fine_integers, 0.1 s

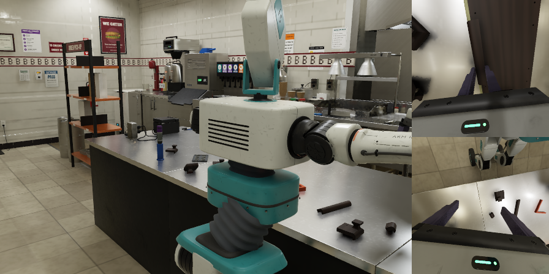R 314 -361 298, 5 22 -97, 32 92 22, 128. L 523 564 33, 0 0 -100, 33 -95 0, 28. Base. Camera -738 -707 588, 63 75 -20, 77 -64 0
31408,-36134,29793,5128,30677,3495,12800,52304,56357,3289,-30966,-5185,11,2833,0,0,0

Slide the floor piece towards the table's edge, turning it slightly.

33222,-35148,26874,6667,30420,4667,12800,52301,56359,3288,-30956,-5202,9,1830,3,4,-1
